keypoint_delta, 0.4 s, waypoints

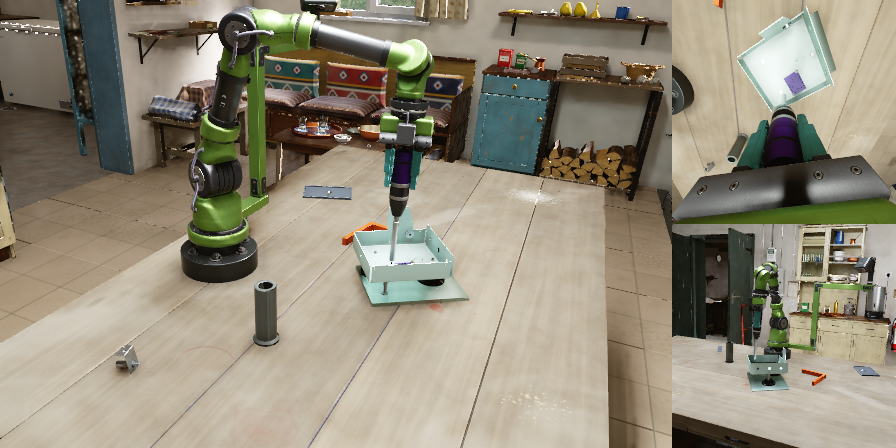R 136 343 976, -3 100 -6, 99 2 -14, 37. Camera 1361, 2 41 91, 100 -4 0

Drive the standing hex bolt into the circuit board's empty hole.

R540511524523496466450496476
